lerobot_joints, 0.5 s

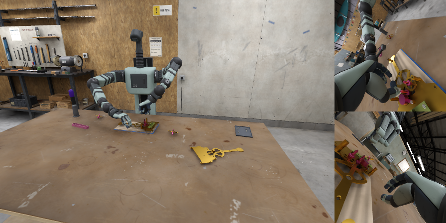R joints 90 23 62 72 -9 -8 -83, 642 35 44, 29 48 -83, 46 69 56, 14, tips 13 26 104, 20 53 105, 5 53 105, -9 34 55. L joints 125 25 25 85 -10 -43 -94, 550 118 88, 13 -8 -99, 6 100 -7, 5, tips 15 -27 90, 15 -53 92, 6 -36 62, -9 -34 55. Torso joints 600. Base. Camera 1681 362 526, -94 -7 -34, -7 100 0
{"right_j1.pos": 89.5, "right_j2.pos": 22.5, "right_j3.pos": 61.7, "right_j4.pos": 71.9, "right_j5.pos": -9.5, "right_j6.pos": -8.0, "right_j7.pos": -82.8, "right_grip.pos": 17, "right_thumb_x.pos": 12.7, "right_thumb_y.pos": 26.2, "right_thumb_z.pos": 104.4, "right_index_x.pos": 19.8, "right_index_y.pos": 52.7, "right_index_z.pos": 105.3, "right_middle_x.pos": 4.9, "right_middle_y.pos": 52.7, "right_middle_z.pos": 105.1, "right_ring_x.pos": -8.6, "right_ring_y.pos": 33.8, "right_ring_z.pos": 55.3, "left_j1.pos": 125.2, "left_j2.pos": 24.8, "left_j3.pos": 24.9, "left_j4.pos": 84.9, "left_j5.pos": -10.4, "left_j6.pos": -43.2, "left_j7.pos": -93.8, "left_grip.pos": 7, "left_thumb_x.pos": 14.7, "left_thumb_y.pos": -26.8, "left_thumb_z.pos": 90.0, "left_index_x.pos": 14.9, "left_index_y.pos": -52.8, "left_index_z.pos": 92.2, "left_middle_x.pos": 5.5, "left_middle_y.pos": -36.5, "left_middle_z.pos": 62.0, "left_ring_x.pos": -8.7, "left_ring_y.pos": -34.1, "left_ring_z.pos": 55.0, "t1.pos": 599.6, "forward.pos": 0.0, "left.pos": 0.0, "turn_left.pos": 0.0}

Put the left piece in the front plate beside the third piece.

{"right_j1.pos": 89.9, "right_j2.pos": 23.1, "right_j3.pos": 61.5, "right_j4.pos": 72.8, "right_j5.pos": -9.2, "right_j6.pos": -7.9, "right_j7.pos": -82.8, "right_grip.pos": 17, "right_thumb_x.pos": 12.8, "right_thumb_y.pos": 26.0, "right_thumb_z.pos": 104.4, "right_index_x.pos": 19.8, "right_index_y.pos": 52.7, "right_index_z.pos": 105.3, "right_middle_x.pos": 5.0, "right_middle_y.pos": 52.7, "right_middle_z.pos": 105.1, "right_ring_x.pos": -8.6, "right_ring_y.pos": 33.8, "right_ring_z.pos": 55.4, "left_j1.pos": 125.7, "left_j2.pos": 24.7, "left_j3.pos": 25.0, "left_j4.pos": 85.0, "left_j5.pos": -10.3, "left_j6.pos": -43.5, "left_j7.pos": -93.5, "left_grip.pos": 7, "left_thumb_x.pos": 14.7, "left_thumb_y.pos": -26.9, "left_thumb_z.pos": 90.0, "left_index_x.pos": 14.9, "left_index_y.pos": -52.8, "left_index_z.pos": 92.2, "left_middle_x.pos": 5.5, "left_middle_y.pos": -36.6, "left_middle_z.pos": 61.7, "left_ring_x.pos": -8.6, "left_ring_y.pos": -34.1, "left_ring_z.pos": 55.1, "t1.pos": 599.6, "forward.pos": 0.0, "left.pos": -0.2, "turn_left.pos": 0.0}
